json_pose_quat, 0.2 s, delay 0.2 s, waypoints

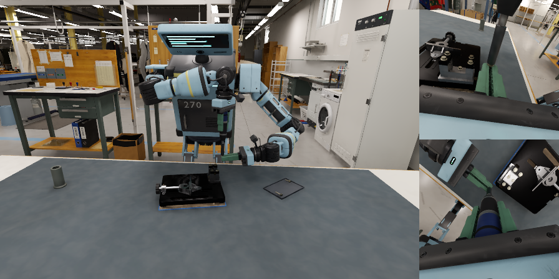R 414 119 1001, 0 0 -100, 86 -51 0, 31. L 413 128 860, 9 -99 -13, -100 -8 -1, 4. Base. Camera 1337 122 1271, -94 -6 -33, -7 100 1
{"right": {"position": [0.414, 0.119, 1.001], "rotation": [0.001, 0.868, 0.497, 0.000], "gripper": 0.031}, "left": {"position": [0.413, 0.128, 0.860], "rotation": [0.445, 0.551, -0.509, 0.489], "gripper": 0.004}, "base": [0.000, 0.000, 0.000]}

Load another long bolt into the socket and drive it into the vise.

{"right": {"position": [0.413, 0.119, 0.995], "rotation": [0.000, 0.866, 0.500, 0.000], "gripper": 0.000}, "left": {"position": [0.413, 0.127, 0.861], "rotation": [0.446, 0.550, -0.508, 0.490], "gripper": 0.000}}
